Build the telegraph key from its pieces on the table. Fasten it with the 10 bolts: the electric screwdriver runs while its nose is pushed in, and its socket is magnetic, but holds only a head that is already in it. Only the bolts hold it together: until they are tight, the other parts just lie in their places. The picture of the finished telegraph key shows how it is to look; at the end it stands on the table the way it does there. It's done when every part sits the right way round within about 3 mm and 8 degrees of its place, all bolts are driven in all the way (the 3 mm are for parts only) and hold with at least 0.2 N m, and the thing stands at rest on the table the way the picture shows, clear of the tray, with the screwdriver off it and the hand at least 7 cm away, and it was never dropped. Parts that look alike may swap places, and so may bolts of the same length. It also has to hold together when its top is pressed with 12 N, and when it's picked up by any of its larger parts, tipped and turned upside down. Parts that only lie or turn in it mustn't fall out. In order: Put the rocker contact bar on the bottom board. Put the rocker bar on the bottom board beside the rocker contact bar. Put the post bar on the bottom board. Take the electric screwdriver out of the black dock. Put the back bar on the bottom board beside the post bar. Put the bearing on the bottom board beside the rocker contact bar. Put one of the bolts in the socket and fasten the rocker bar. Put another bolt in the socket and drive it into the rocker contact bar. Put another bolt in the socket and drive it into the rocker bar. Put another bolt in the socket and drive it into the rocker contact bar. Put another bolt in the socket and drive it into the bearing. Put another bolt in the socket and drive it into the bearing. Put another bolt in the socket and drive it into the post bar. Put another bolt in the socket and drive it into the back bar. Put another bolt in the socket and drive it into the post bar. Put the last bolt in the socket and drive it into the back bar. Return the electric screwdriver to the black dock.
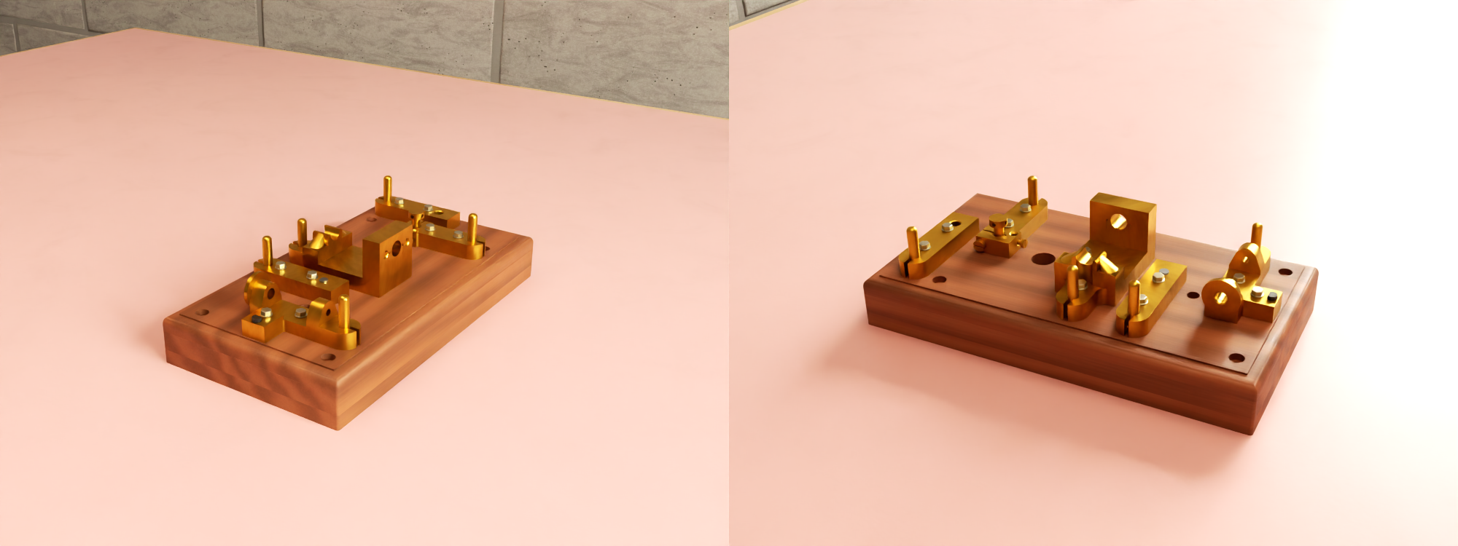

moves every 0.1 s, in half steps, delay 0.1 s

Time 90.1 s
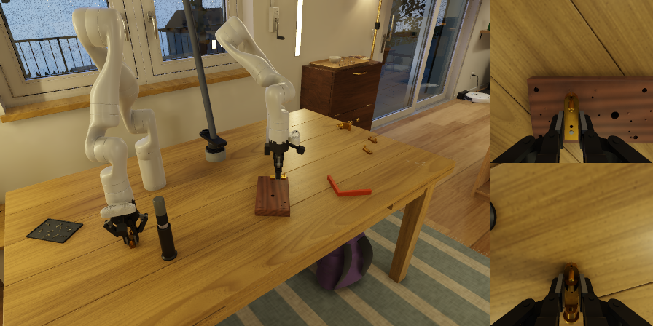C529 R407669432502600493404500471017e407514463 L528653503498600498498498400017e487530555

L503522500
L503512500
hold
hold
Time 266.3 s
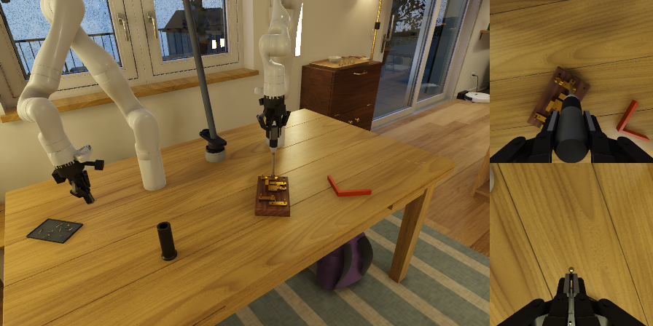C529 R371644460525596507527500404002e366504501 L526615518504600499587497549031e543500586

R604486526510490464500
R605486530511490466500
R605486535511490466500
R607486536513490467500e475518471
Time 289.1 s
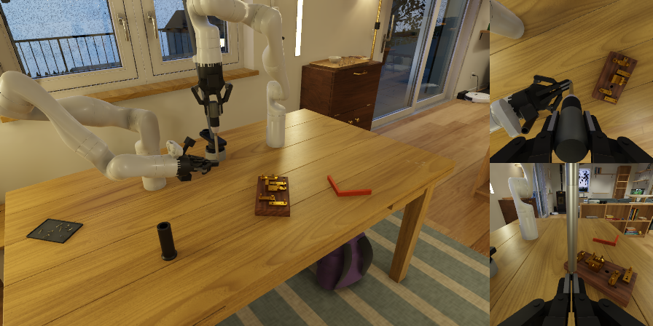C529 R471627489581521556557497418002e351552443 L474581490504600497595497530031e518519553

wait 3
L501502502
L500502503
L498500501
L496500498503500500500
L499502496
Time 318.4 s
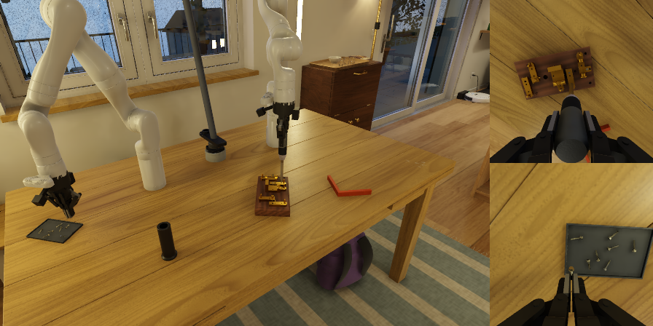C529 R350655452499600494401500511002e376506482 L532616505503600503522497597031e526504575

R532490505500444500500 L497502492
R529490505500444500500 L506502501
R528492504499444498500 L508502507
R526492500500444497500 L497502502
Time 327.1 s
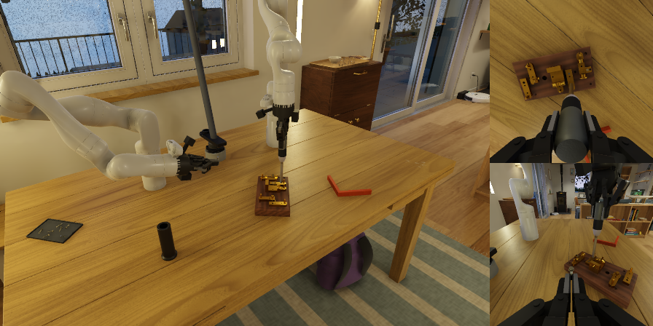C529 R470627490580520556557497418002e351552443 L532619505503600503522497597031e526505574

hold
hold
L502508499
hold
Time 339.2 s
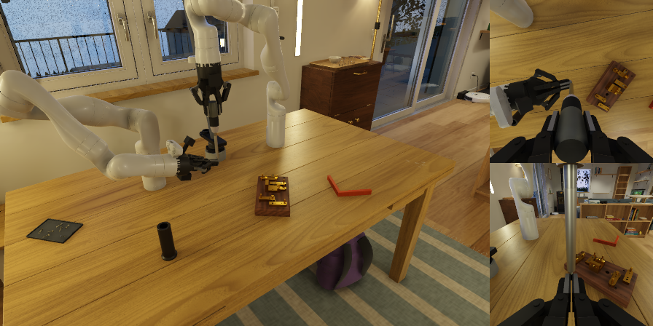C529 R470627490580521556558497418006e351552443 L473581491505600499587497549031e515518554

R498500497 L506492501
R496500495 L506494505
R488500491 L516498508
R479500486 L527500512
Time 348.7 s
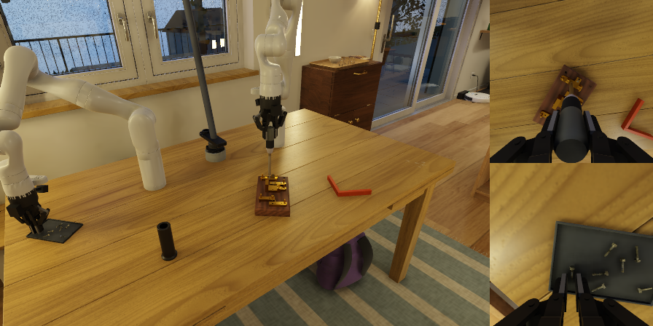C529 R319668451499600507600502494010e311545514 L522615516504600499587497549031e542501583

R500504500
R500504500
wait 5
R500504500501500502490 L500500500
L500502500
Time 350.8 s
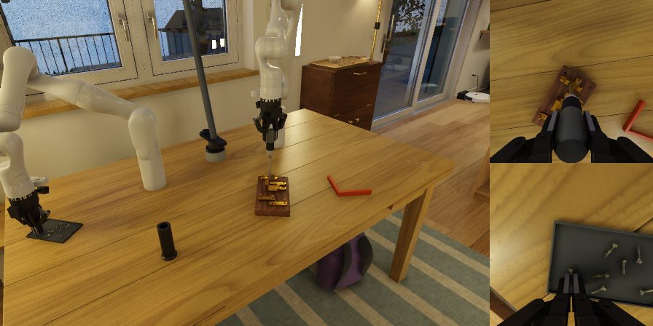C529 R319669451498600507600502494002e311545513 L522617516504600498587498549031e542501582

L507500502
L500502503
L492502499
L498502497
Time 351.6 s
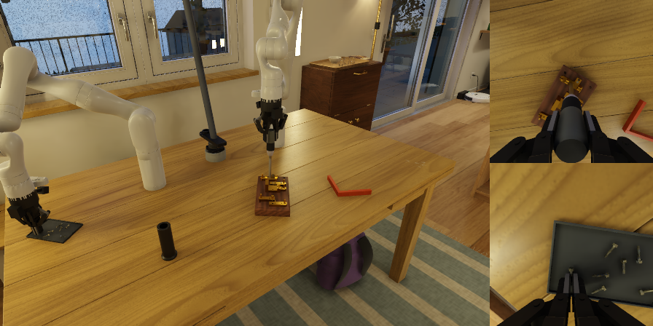C529 R319669451498600507600502494002e311545513 L522617515503600499587498549031e543502581

hold
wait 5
L500504500
R500502500
R500496500 L500508500
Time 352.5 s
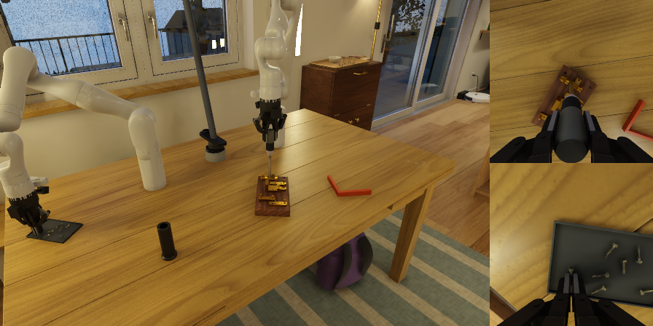C529 R319669451498600507600502494002e311545513 L522617516504600499587497549031e542501582

R500488500 L500510500
R501470502 L500510500
R505456504500502497500e510482520 L500510500
R518446504500506497500
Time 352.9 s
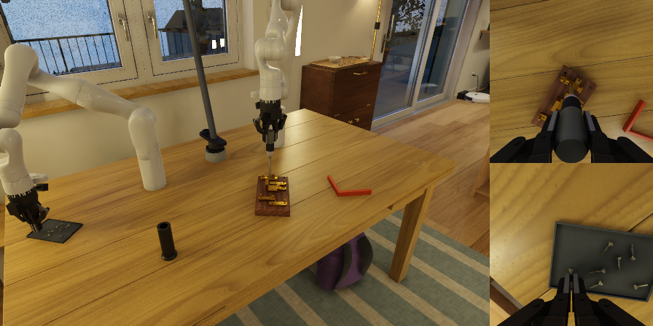C529 R320665451498600507600502494002e312544514 L522618515504600499587497549031e542502581

R535446506500512497500 L502508499
R559452510500518497500
R579464517500524497500
R590472518499528498500 L500510500
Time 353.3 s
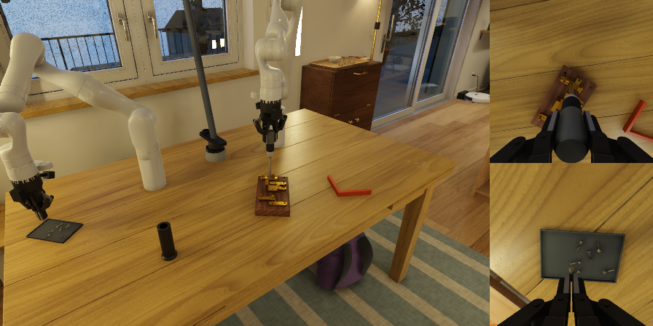C529 R330654453501600507598500483002e318535517 L522618515504600499587497549031e542502581

R595474518500530500500
R594476513502532499500
R591476506505530496500e542464472
R587480508511526491500
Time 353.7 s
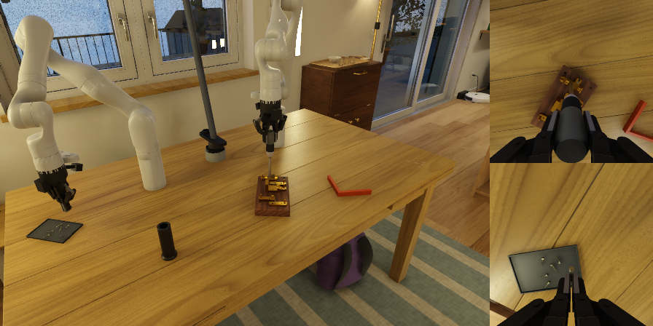C529 R350649456502600507592501461002e330523514 L522618515504600499587497549031e542502581

R590486518519520488500
R596490529523516484500
R597490541527512482500 L501510502
R597490541530512479500
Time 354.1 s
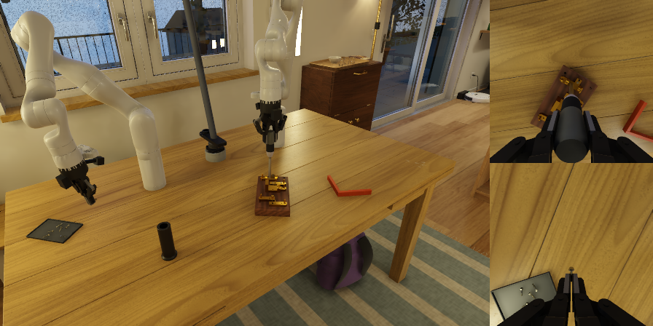C529 R370645461512597519585500448002e335519506 L522618515504600499587497549031e542502581

R596490532532510475500 L498510501
R591488523532510475500
R592486520532510475500 L498508501
R592486520530510474500
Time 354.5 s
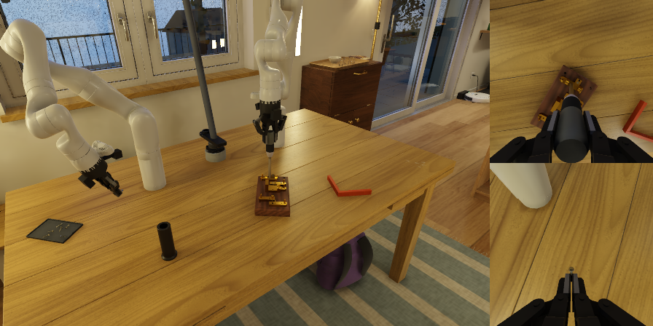C529 R391642468529588537580499441002e334524494 L522619515504600499587497549031e542502581

R591486523530510474500
R591486523528512474500
R590484524528512474500 L500508500
R588484523528512474500
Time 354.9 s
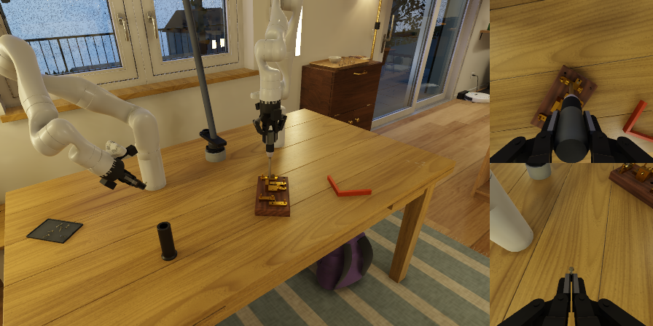C529 R411638473547572551575498434002e330534481 L522619516504600499587497549031e542502581

R587486521526510472500
R587486521526510472500
R585484518526512472500 L500508500
R586484519524512472500
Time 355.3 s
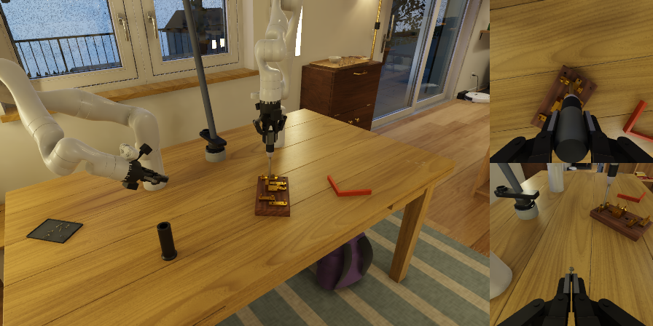C529 R429634477563550560570498428002e327548469 L522619515504600499587497549031e542502581

R588484523522512470500
R592484520522512470500 L500510500
R591482516522514470500
R586484517519512472500
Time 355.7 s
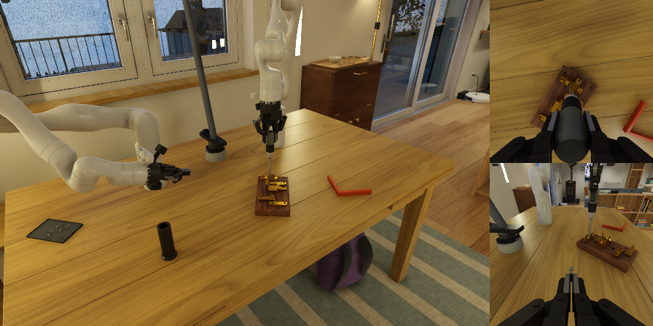C529 R449630481575525561563497423002e324567458 L522619515504600499587497549031e542502581

R577488521517510477500
R566492523512508483500
R555496525507506489500
R541498524501504494500
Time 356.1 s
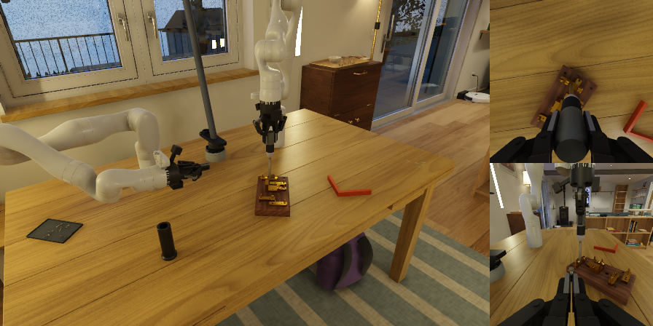C529 R464627485581506558558498419002e327589448 L522619515504600499587497549031e542502581

R529500521
R519502511
R511500507 L500510500
hold
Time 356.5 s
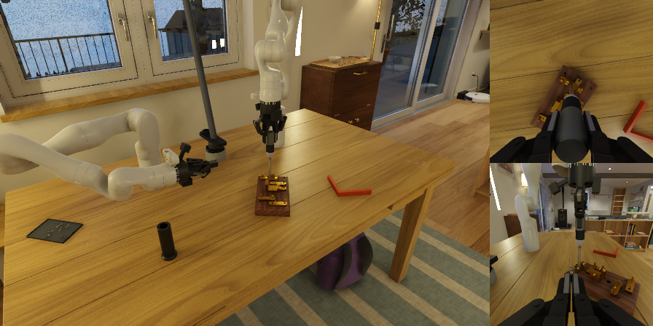C529 R470627489582505557557497418002e330594444 L522619515504600499587497549031e542502581

hold
hold
hold
hold
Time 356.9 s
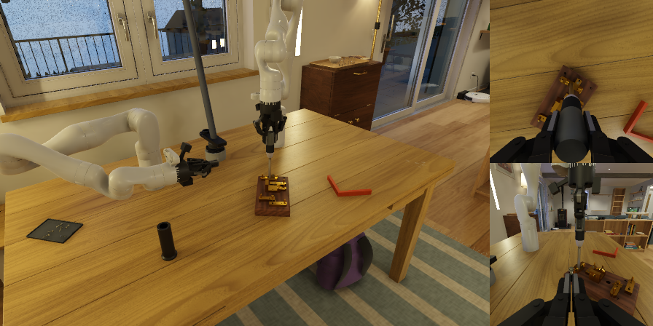C529 R470627489582505557557497418002e331594444 L522619515504600499587497549031e542502580

hold
hold
hold
hold
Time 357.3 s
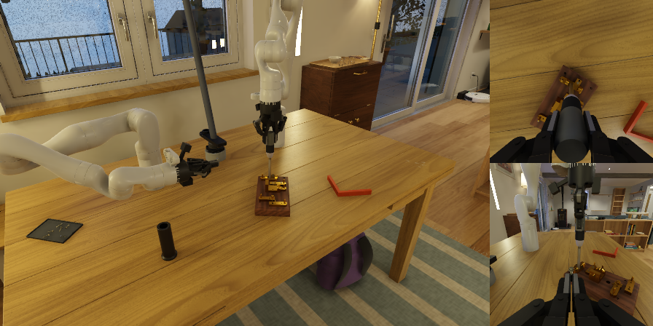C529 R470627489582505557557497418002e331594444 L522619515504600499587497549031e542502580

hold
L498508501
L498510501
L500510500
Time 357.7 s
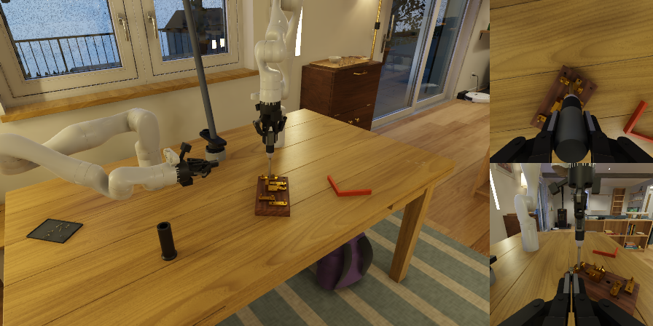C529 R470627489582505557557497418002e331594444 L522620515504600499587497549031e542502580

hold
hold
hold
hold
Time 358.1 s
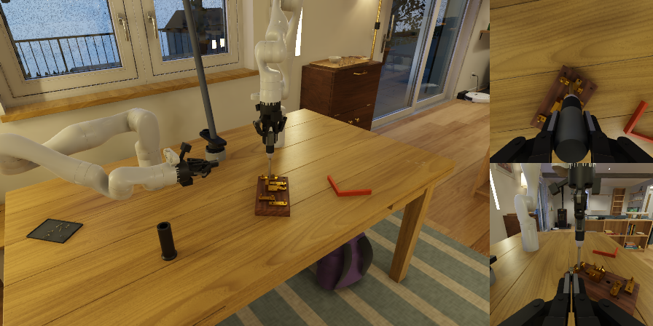C529 R470627489582505557557497418002e331594444 L522620515504600499587497549031e542502580

L500510503
hold
hold
hold
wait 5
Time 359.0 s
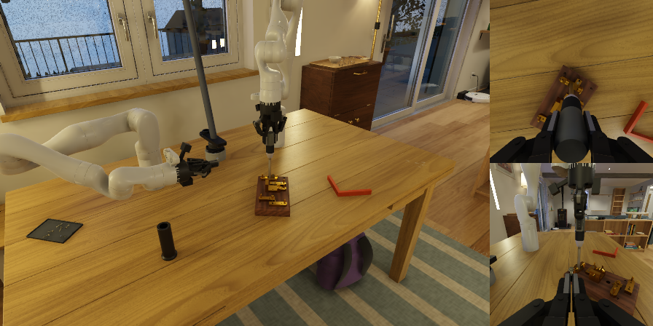C529 R470627489582505557557497418002e331594444 L522620515504600499587497549031e542502580

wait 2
L500508500
hold
L499504498
L500500500
L500492500
L501480502
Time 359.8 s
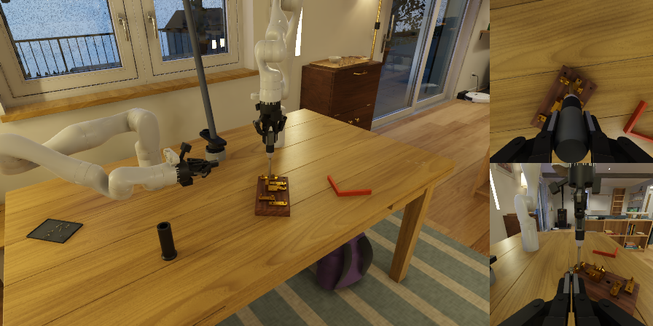C529 R470627489582505557557497418002e331594444 L522619515504600499587497549031e542502580

L500462500
L496440498
L487432493500502500500
L472428486500504500500
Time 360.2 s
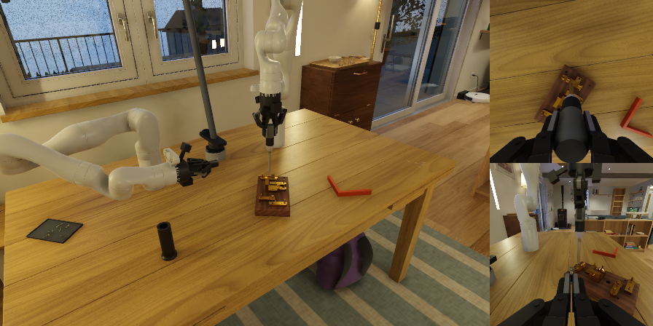C529 R470627489582505557557497418002e331594444 L521610515504600499587498549031e542501584

L454428477500508500500
L437436468502510499500
L427442461502510499500
L418446460500512500500
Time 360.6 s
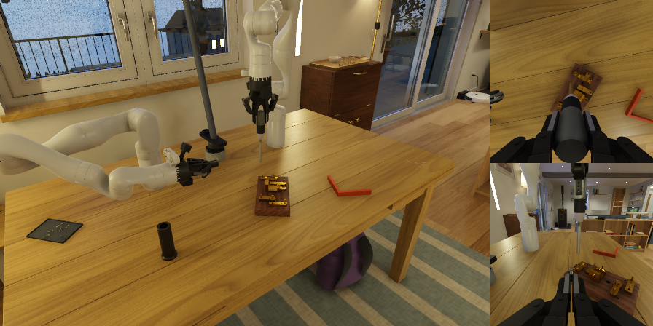C529 R470627489582505557557497418002e331594444 L511596510504600499590497544031e540501582

L417446458497512500500
L417446455500512500500
L419446454500512500500
L422454455500512500500
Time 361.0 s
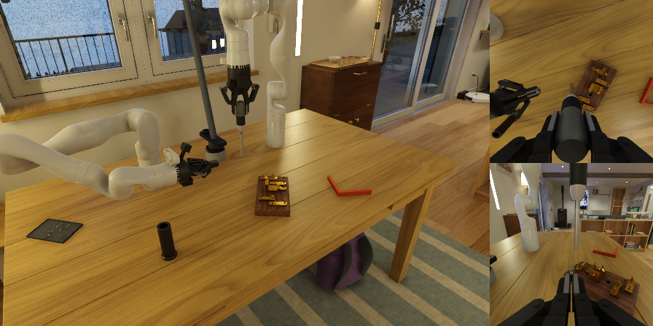C529 R470627489582505557557497418002e331594444 L493584501504600498593497535031e534506570

L428466460498510501500
L440484465
L454496470499502498500
L463502475
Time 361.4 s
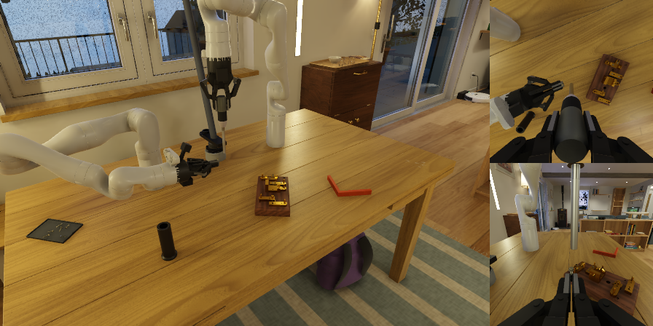C529 R470627489582505557557497418002e331594444 L479578492503600498595498530031e523514557

L475504484
L485504491498500501500
hold
hold
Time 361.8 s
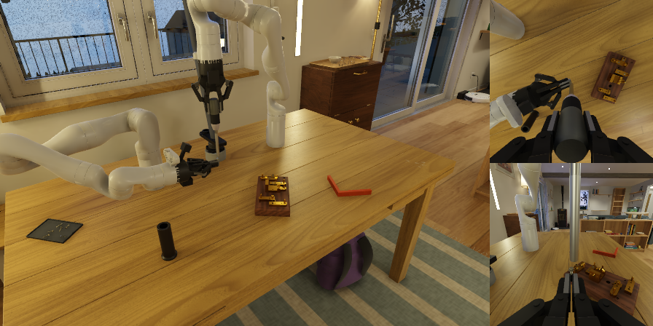C529 R470627489582505557557497418002e331594444 L474579490504600498595497530031e517519552

L500498500
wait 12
L500500500
L498504501
L497510502
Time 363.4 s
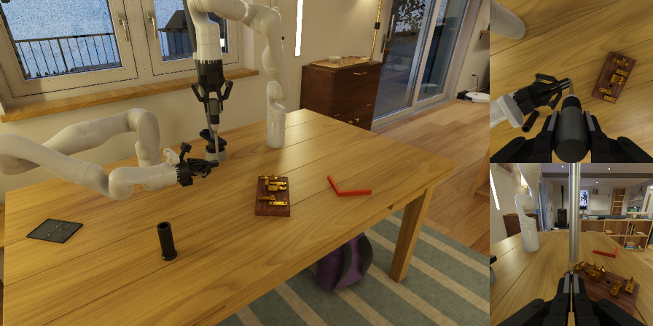C529 R470627489582505557557497418002e331594444 L474579490504600498595497530031e517519552

L497510502
L498508501
L499504498
L500504500
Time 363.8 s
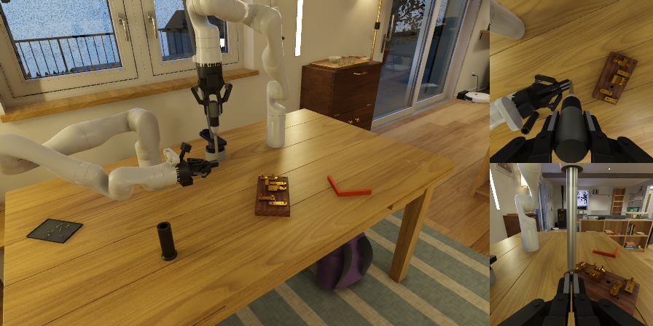C529 R470627489582505557557497418002e331594444 L474581490504600498595497530031e518519553

hold
hold
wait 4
L501502502
L502502503
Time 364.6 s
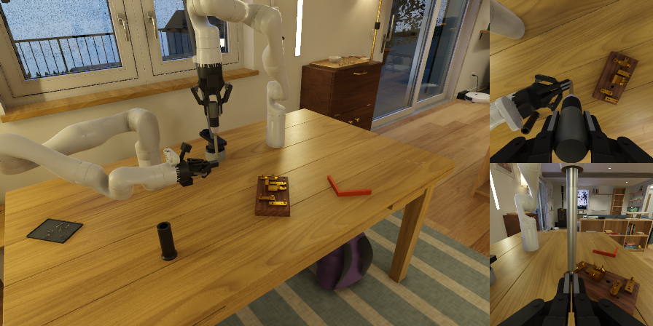C529 R470628489582506557557497418002e331594444 L474581490503600497595497530031e518519553

L500500503
L496500498
L496500495
L502500496
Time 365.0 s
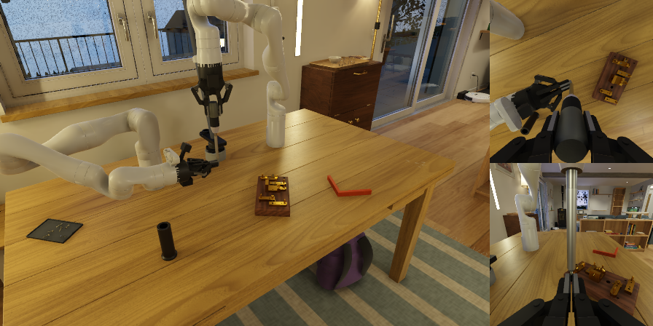C529 R470627489582506557557497418002e331594444 L474581490504600498595497530031e517519553

R502498499502500499500 L503498498
L501498502
L497498502500482500500e489494511
L496498501500458500500
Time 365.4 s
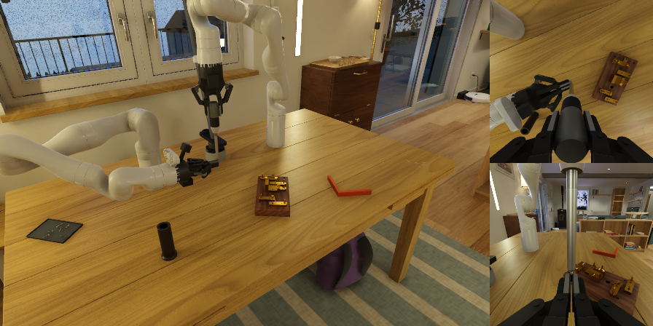C529 R470627489582505557557497418002e331594444 L474581490503600498595497530031e518519552

R500500500 L494500499500442500500e477496513
L496500498498436501500e469494519
L496500498498434501500e464494523
L499500498498434501500e464496523
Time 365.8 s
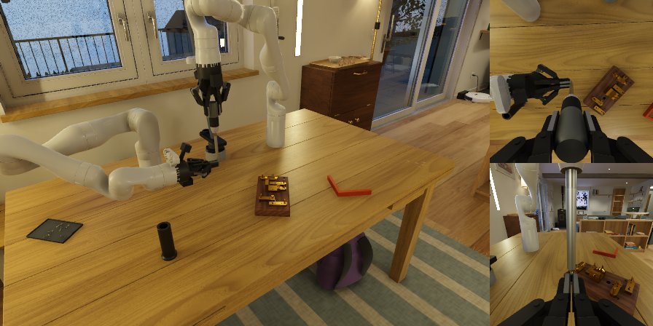C529 R470627489582505557557497418002e330594444 L473581490505600500577496564031e512518555

L499500498498434501500e464496523
L499500498498432501500e463498521
L499500498498434501500e468500517
L498498501498442501500
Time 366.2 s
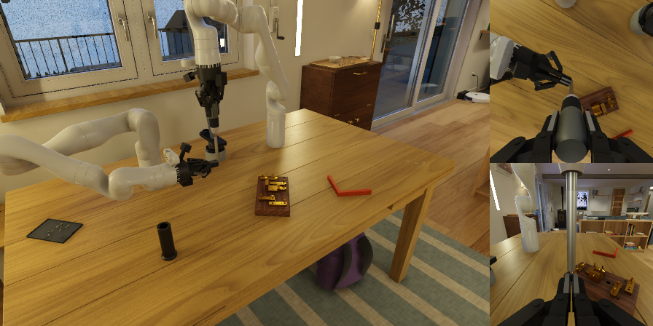C529 R470627489582505557557497418002e330595444 L472582490504600502536496593031e504519559

L498500501498454501500
L500500500498482501500
L498500501500508500500
L500500500500518500500
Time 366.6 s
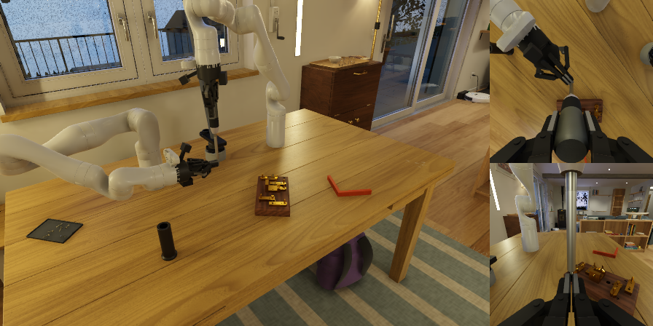C529 R470627489582505557557497418002e331594444 L472582491504600503505497600031e501519560

L500500500500518503500
L502500499500518503500
L500500500501516502500
hold
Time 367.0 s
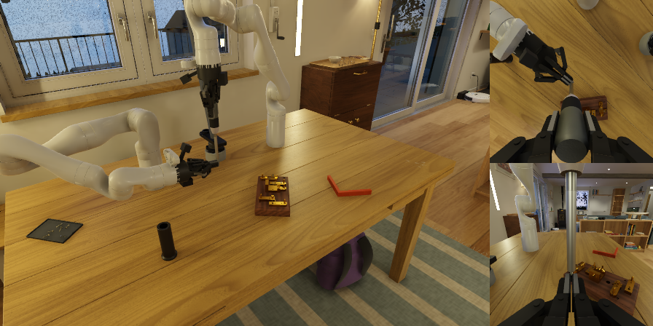C529 R470627489582505557557497418001e330594444 L472582491504600502518497598031e502518560

hold
hold
hold
hold
